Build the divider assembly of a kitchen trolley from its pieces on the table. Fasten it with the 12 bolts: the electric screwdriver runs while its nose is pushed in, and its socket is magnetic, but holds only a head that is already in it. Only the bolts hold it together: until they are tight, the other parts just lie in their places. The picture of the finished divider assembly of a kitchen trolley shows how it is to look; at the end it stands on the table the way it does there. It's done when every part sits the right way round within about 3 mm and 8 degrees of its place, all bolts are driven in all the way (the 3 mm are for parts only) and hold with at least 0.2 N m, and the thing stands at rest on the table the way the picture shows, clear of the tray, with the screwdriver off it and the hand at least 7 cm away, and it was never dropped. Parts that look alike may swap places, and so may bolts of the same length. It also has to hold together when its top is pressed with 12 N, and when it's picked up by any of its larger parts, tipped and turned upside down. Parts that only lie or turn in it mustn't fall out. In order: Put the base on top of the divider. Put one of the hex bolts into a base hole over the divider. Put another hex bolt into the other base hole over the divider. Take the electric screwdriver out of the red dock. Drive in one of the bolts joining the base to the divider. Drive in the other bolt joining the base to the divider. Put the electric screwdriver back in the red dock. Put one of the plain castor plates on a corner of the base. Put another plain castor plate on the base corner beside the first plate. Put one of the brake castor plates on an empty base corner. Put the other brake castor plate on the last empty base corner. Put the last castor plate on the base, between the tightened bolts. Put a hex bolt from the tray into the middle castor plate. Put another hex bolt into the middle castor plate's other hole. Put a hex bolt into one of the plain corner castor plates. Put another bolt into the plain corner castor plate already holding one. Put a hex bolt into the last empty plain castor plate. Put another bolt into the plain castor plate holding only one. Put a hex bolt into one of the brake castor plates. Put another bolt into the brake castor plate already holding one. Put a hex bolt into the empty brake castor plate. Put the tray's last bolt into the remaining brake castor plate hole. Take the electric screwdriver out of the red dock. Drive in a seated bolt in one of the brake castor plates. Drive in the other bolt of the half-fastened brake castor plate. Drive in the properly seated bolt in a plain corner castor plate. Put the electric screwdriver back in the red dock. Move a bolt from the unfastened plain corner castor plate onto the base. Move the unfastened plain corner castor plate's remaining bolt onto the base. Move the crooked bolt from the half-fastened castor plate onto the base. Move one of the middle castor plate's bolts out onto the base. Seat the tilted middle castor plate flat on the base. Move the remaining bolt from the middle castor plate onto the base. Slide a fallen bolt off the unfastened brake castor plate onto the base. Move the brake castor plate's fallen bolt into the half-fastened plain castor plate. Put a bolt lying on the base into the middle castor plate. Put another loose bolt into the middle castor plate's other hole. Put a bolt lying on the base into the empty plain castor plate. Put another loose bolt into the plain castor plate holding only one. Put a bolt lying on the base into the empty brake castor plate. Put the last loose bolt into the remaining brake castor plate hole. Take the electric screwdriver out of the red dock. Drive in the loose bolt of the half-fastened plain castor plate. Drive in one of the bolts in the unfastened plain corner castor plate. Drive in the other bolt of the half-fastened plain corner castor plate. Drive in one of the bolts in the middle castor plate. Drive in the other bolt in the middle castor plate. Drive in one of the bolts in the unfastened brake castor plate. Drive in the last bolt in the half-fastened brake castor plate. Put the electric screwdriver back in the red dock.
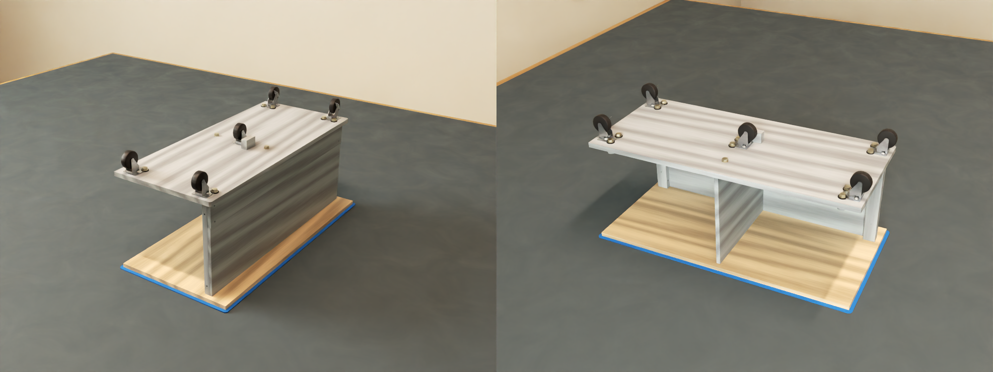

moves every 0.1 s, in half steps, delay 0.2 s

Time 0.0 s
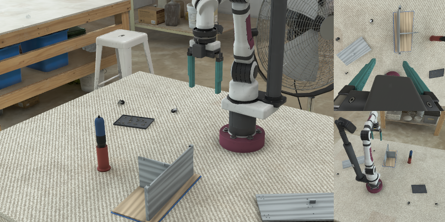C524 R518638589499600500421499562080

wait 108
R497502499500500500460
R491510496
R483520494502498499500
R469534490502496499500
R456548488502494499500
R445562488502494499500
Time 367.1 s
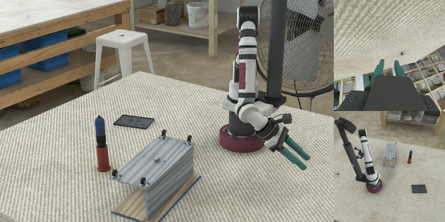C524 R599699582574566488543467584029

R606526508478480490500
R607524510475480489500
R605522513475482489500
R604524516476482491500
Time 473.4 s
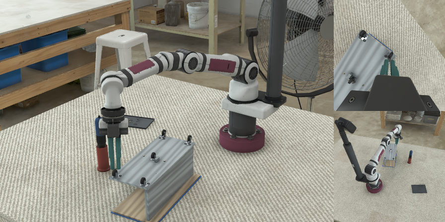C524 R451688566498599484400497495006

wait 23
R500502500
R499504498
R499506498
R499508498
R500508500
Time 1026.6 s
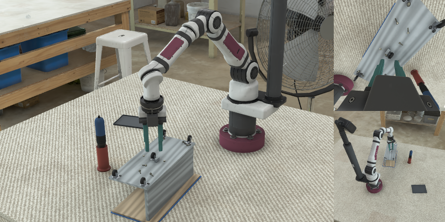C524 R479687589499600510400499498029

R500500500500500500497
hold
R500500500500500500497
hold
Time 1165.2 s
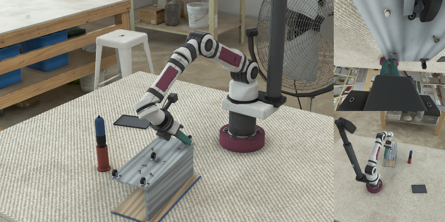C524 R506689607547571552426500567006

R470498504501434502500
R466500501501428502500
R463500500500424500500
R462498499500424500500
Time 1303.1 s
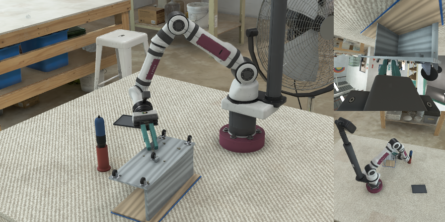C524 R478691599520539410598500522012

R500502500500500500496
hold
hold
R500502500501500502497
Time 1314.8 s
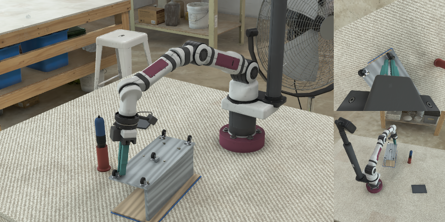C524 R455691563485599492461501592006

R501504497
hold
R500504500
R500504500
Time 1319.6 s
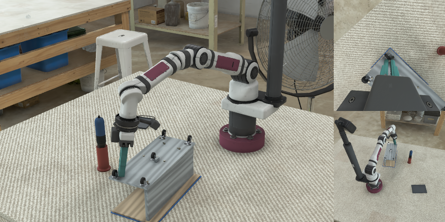C524 R455692563484599496485502599006

hold
hold
hold
hold
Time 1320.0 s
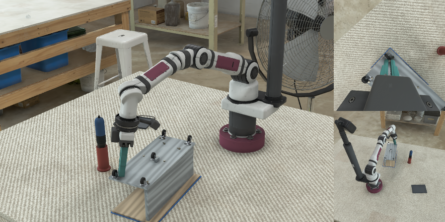C524 R455692563484599496485502599006

hold
hold
hold
hold
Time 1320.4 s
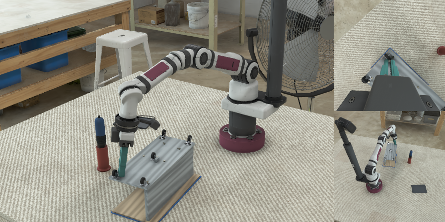C524 R455692563484599496485502599006

hold
hold
hold
hold
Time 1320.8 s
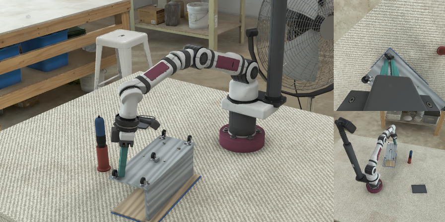C524 R455692563484599496485502599006

hold
hold
hold
hold
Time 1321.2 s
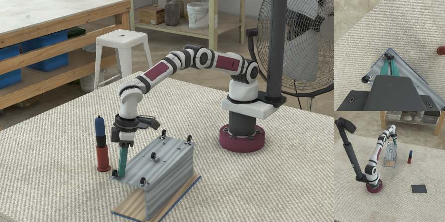C524 R455692563484599496485502599006

R498502501500500500504
hold
hold
R500498500
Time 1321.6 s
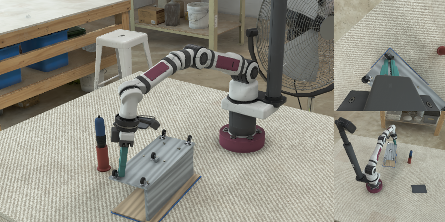C524 R455692563484599496485502599006

R502490499
R504480500
R507472500502498499510
R515468505505492497500
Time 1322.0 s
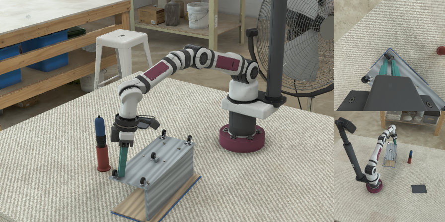C524 R455691563484599496485502599010

R522468510508484493500
R536474514515472489500
R545482518522460485500
R556492525529452483500
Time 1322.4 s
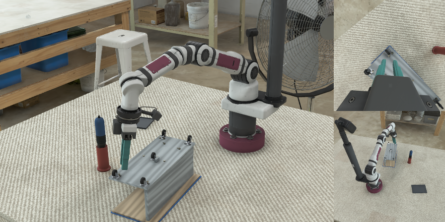C524 R458685564486599498479499598020

R562498531535450484500
R565500536543452487500
R563500542548456491500
R558498545554460497500
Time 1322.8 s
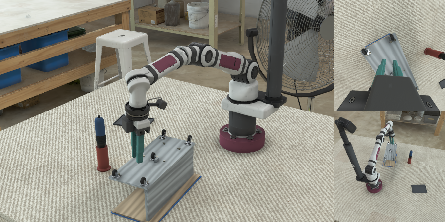C524 R468682569493599514448485584020

R552494546557462502500
R545496546558464504500
R536496546557464502500
R528498549556462500500
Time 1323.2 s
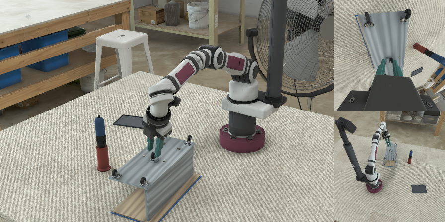C524 R480681578486588546427460555020

R524500549557462499500
R519504549557462495500
R515506549557464490500
R509508548555464487500
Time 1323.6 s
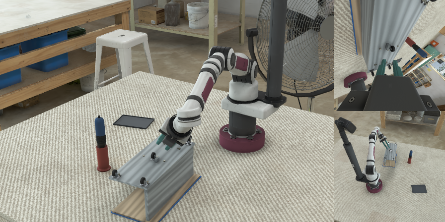C524 R486681588468564570418444514020

R508508546554464482500
R505508545554466478500
R502508543551470475500
R498508540539480468500
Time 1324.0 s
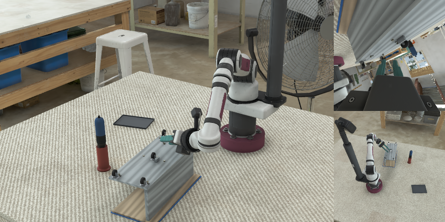C524 R488683598452537579416455470020

R494508538525490463500
R492510530509500463500
R491510521497506467500
R493506511490508475500
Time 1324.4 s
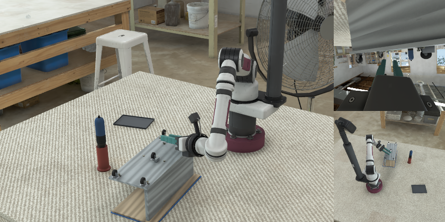C524 R488684607445525580416485447020

R495504503491508484500
R497502499493506492500
hold
hold
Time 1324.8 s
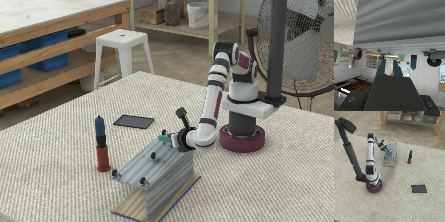C524 R487686609455538581412499452020

hold
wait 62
R500502500500504500500
R503506501500508500494
R503510501500514500500
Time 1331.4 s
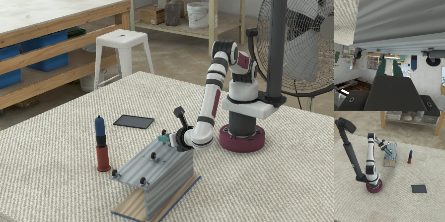C524 R486686609456539581412500453020

R501512502500516500500
R499514503500514500500
R500516504500508500500
R500514504500504500500
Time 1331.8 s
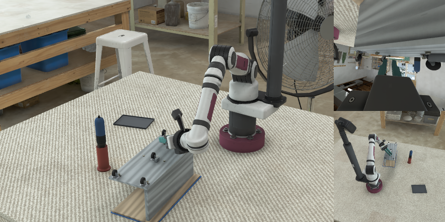C524 R487688609464539584408500461014

R502510503
R501506502500500500503
hold
hold
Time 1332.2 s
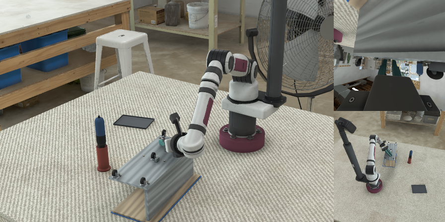C524 R487691610467539586406500465014

R499500498500500500494
hold
hold
hold
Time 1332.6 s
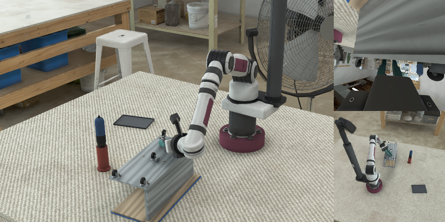C524 R487691610467539586407500464017

R500500500500500500497
hold
R500500500500500500497
hold
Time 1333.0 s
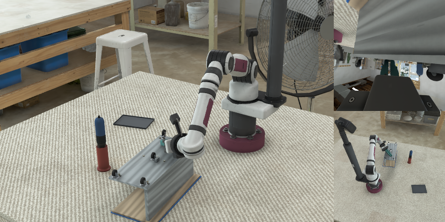C524 R487691610467539586407500464005

hold
R500500500500500500504
hold
hold
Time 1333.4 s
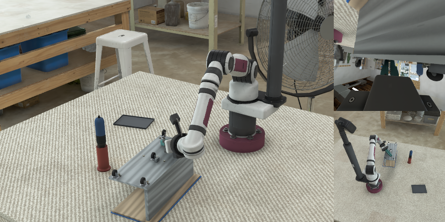C524 R487691610467539586407500464005

hold
hold
hold
hold
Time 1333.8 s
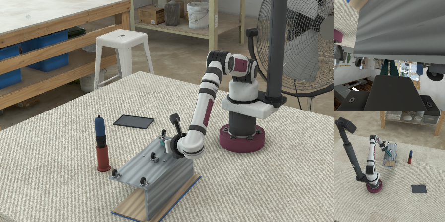C524 R487691610467539586407500464005

hold
hold
hold
hold
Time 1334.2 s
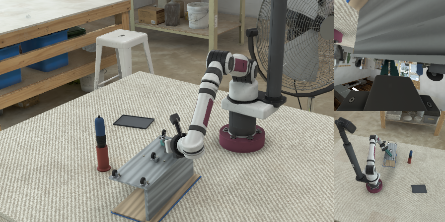C524 R487691610467539586407500464005

hold
hold
hold
hold
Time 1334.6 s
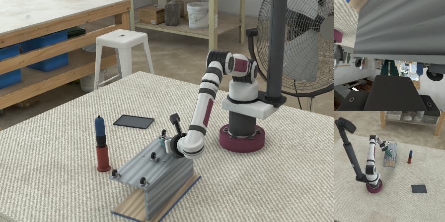C524 R487691610467539586407500464005

hold
hold
hold
hold
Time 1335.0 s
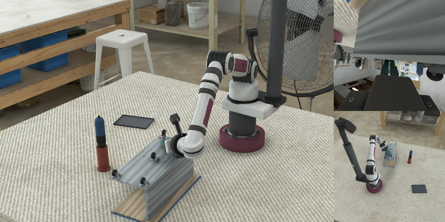C524 R487691610467539586407500464005

hold
hold
hold
hold
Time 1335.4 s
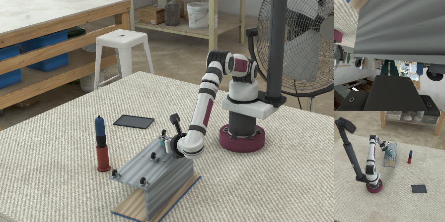C524 R487691610467539586407500464005

hold
R500494500
R501488502
R501478502499502503500
